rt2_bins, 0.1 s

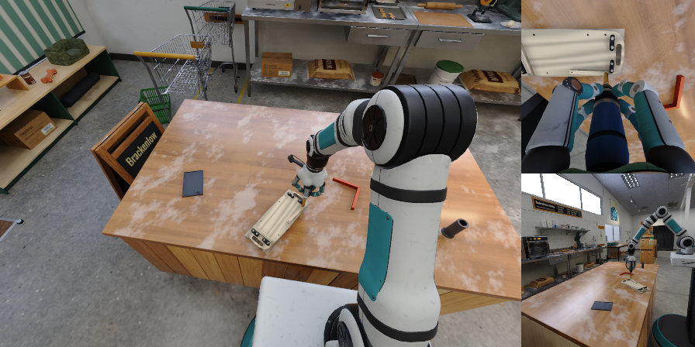R 546 87 155, 3 -2 -100, 5 -100 2, 28, tips 0 -26 146, 21 -7 145, 11 16 146, -13 16 146, -23 -9 146. Base. Camera 17 199 900, 61 9 -78, 15 -99 0

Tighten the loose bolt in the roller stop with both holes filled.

0 128 128 128 128 128 128 233 128 128 128 128 128 128 128 128 128 128 128 128 128 128 128 128 128 128
